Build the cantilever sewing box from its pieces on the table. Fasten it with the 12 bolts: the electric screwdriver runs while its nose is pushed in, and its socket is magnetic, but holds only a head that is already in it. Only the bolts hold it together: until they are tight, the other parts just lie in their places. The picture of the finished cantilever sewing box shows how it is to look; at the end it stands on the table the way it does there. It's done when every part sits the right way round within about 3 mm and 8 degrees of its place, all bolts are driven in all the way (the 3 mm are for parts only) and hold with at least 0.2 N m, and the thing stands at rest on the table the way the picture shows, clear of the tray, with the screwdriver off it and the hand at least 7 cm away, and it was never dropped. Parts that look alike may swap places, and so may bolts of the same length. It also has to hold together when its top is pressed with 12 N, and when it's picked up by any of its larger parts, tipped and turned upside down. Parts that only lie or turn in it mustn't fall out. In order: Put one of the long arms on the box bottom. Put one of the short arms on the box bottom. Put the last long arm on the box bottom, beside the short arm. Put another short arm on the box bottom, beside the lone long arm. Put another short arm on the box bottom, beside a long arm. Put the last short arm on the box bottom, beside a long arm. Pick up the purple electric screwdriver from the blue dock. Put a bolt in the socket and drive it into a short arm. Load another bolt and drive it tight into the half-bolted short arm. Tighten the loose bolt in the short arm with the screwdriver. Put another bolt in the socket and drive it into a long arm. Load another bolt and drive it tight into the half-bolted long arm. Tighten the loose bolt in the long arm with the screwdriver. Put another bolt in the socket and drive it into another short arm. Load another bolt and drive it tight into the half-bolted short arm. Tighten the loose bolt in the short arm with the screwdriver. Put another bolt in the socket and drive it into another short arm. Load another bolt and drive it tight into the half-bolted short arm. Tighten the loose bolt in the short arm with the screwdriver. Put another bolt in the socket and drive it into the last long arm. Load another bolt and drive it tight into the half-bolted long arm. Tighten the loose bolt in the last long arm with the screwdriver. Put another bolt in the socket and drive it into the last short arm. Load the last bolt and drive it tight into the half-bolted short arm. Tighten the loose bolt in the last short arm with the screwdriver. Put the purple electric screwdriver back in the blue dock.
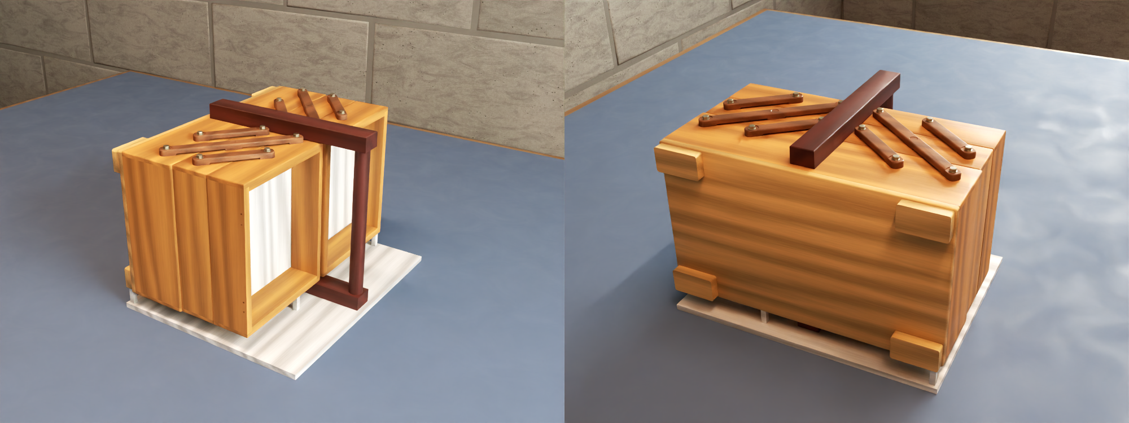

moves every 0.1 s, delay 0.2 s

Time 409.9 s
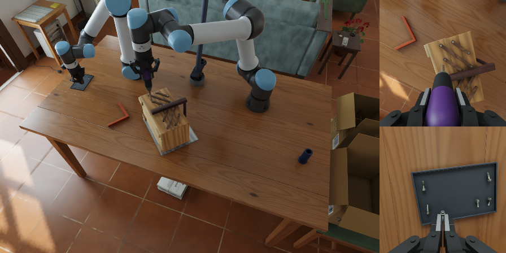C553 R331782548499599515538486591002 L454697466500600500598500518036

R528494473512513500500 L486489452
R527495473512513500500 L488503456
R528496472513513500500 L489517463
R529497470513513500500 L491531474
R529497469512514500500 L494538485
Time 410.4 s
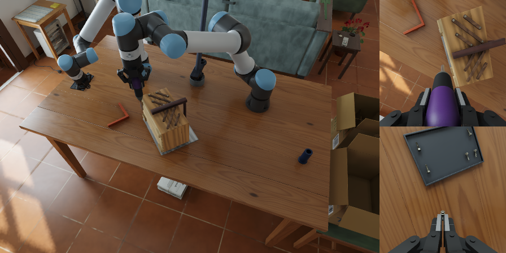C553 R346778533503593537559468574002 L447691442500600500598500518035

R529497470512514500500 L497538493
R529497471512514500500 L499533499
R530496472512514500500 L500526501
R530495472512514499500 L501517501
R530494470513514500500 L501510501
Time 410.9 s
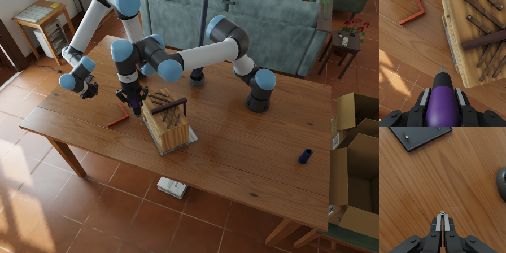C553 R362776516512582556576456548002 L444710434500600500598500518035

R530495469513514500500 L501506501
R529496471512514499500
R529496471513515499500
R530498470513515500500
R531499468513514500500
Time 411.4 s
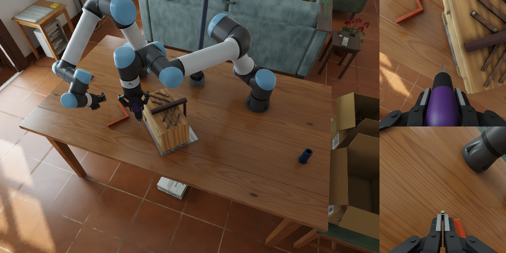C553 R379773500526568569585450517002 L445716434500600500598500518035

R529499470512514500500
R529498470513515500500
R529497470513515500500
R529497471512514500500
R530496471512515500500
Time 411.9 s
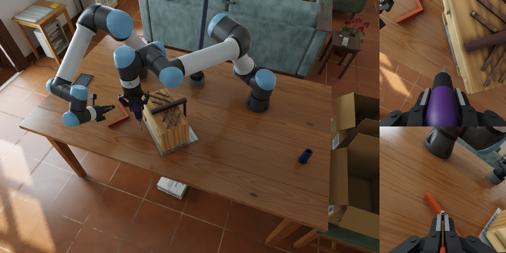C553 R395772484543552574587453483002 L445716434500600500598500518035

R529496471513515500500
R527496471513515499500
R526496470513515499500
R526495470512515500500
R527495470512514500500
